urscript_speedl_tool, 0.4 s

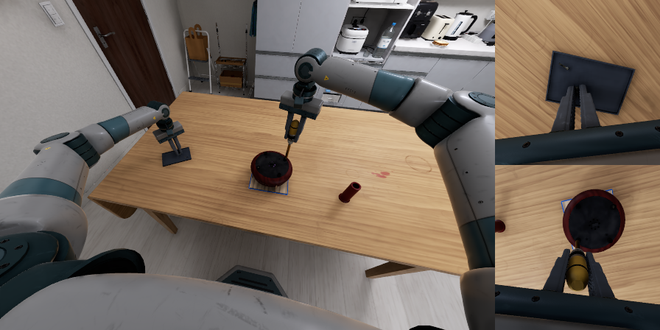R 176 442 498, 1 100 1, -85 0 53, 29. L -377 662 622, 1 100 0, -75 1 -66, 9. Base. Camera 1438, 0 78 63, 100 0 0

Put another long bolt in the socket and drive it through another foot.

speedl(in_tool([0.000, 0.000, 0.000, 0.00, 0.00, 0.00]), a=5) # right
rq_move(216) # right
speedl(in_tool([-0.009, -0.002, -0.002, 0.00, 0.00, 0.00]), a=5) # left
rq_move(235) # left
set_base([0.000, 0.000, 0.000])
